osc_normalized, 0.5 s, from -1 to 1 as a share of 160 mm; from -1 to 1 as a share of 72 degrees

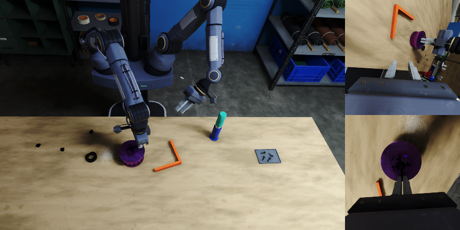R 586 50 88, 1 0 -100, -95 -31 -1, 4. L 436 241 159, 30 -64 -71, 30 -64 71, 32. Base. Camera 1146 89 987, -63 10 -77, 6 99 8

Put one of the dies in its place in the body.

[-0.003, 0.000, -0.001, 0.000, -0.002, -0.006, 0.21, 0.000, 0.000, 0.000, 0.000, 0.000, 0.000, 0.42, 0.000, 0.000, 0.000]
